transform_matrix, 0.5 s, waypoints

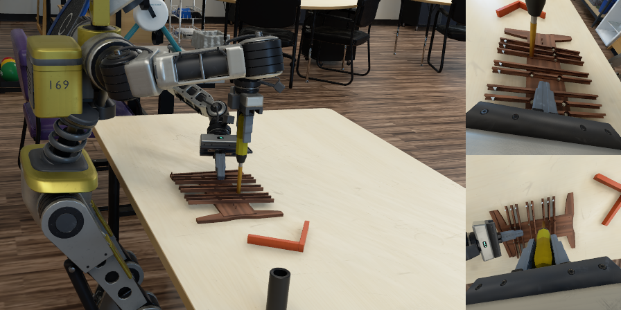R 393 -105 942, 1 -1 -100, 0 -100 1, 31. L 375 -10 797, -21 -76 -61, -97 26 0, 0. Base. Camera -263 -1587 1481, 37 86 -34, 93 -37 7
right matrix: 1.000 0.001 0.010 0.393 0.001 -1.000 -0.010 -0.105 0.010 0.010 -1.000 0.942; gripper: 0.031
left matrix: -0.162 -0.965 -0.205 0.375 -0.592 0.261 -0.762 -0.010 0.789 -0.002 -0.614 0.797; gripper: 0.000
base: 0.000 0.000 0.000

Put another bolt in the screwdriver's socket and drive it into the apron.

right matrix: 1.000 0.000 0.009 0.394 0.000 -1.000 -0.005 -0.105 0.009 0.005 -1.000 0.935; gripper: 0.021
left matrix: -0.161 -0.965 -0.207 0.375 -0.597 0.262 -0.758 -0.009 0.786 0.001 -0.619 0.794
